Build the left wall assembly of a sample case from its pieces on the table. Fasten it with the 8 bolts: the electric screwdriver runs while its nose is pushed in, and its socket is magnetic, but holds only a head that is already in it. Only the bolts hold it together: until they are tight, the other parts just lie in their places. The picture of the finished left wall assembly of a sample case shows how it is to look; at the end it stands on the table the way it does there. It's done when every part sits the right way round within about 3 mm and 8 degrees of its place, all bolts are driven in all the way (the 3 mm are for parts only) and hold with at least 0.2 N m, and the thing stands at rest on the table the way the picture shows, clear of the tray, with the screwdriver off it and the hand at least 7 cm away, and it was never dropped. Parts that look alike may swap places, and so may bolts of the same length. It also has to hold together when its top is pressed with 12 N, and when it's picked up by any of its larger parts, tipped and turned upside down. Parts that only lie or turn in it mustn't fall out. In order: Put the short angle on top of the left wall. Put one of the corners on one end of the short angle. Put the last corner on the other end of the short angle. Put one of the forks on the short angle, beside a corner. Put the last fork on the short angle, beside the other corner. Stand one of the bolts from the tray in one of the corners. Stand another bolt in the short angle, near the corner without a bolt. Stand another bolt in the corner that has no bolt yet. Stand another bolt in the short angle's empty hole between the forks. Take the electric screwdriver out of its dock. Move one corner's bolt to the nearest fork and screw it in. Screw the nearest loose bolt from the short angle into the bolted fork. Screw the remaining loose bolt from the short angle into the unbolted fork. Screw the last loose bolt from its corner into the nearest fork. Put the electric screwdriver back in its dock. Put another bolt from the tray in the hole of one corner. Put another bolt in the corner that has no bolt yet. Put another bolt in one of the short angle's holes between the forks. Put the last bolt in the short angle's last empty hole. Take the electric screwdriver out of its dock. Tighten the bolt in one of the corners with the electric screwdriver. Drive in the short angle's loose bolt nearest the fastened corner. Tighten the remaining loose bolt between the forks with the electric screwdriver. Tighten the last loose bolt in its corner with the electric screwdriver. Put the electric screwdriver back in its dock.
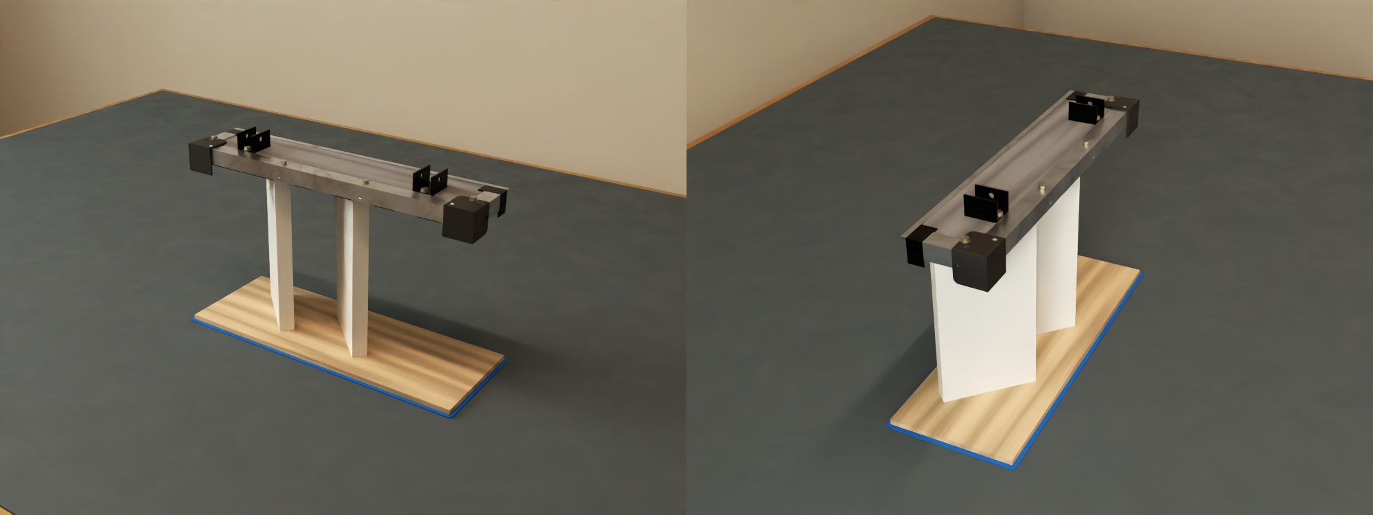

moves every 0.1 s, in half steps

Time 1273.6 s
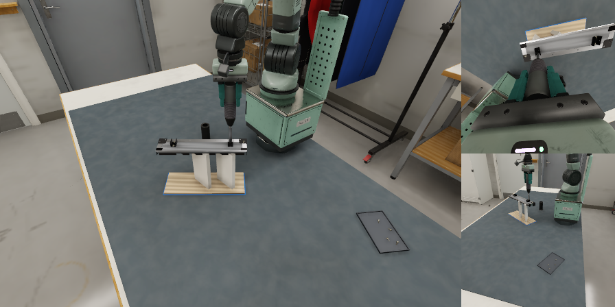C540 R501595421500600500400500499037e542494478

hold
R500506500
hold
R500508500
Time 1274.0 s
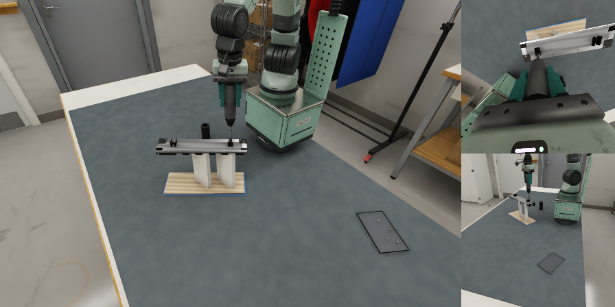C540 R501595421500600500400500499037e542494478

hold
R500508500
hold
hold
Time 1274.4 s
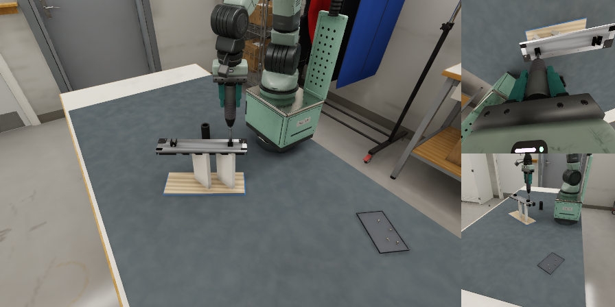C540 R501596421501600500400501499037e542494477

R500508500
hold
R501508501
hold
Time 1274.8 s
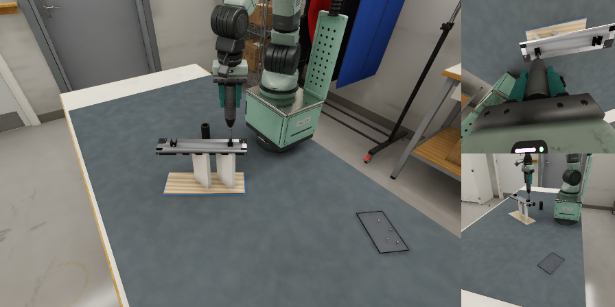C540 R501596421500600500400500499037e541494477

hold
hold
hold
hold
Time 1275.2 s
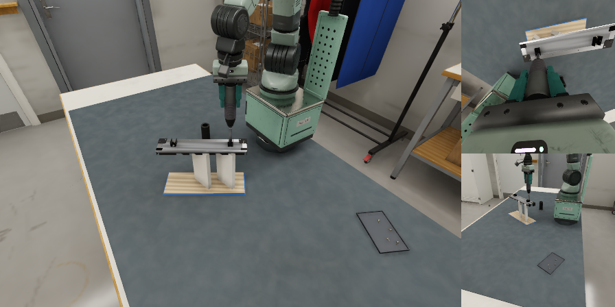C540 R501596421500600500400500499037e542494478

hold
hold
hold
hold
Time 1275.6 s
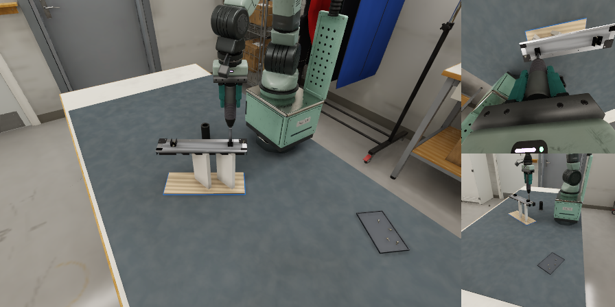C540 R501596421500600500400500499037e542494478

hold
hold
hold
hold
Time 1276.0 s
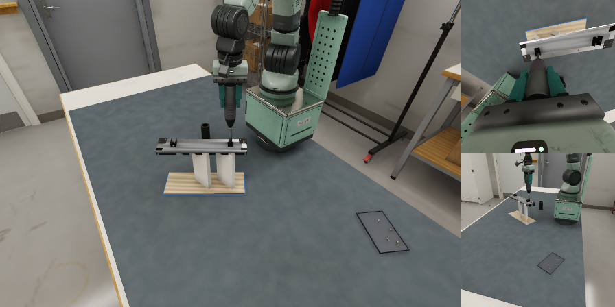C540 R501596421500600500400500499037e542494478

hold
hold
hold
hold
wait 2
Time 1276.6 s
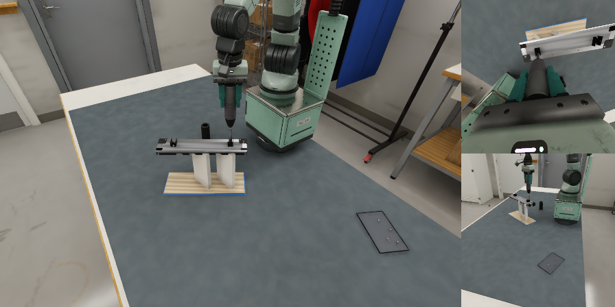C540 R501596421500600500400500499037e542494478

hold
hold
hold
hold
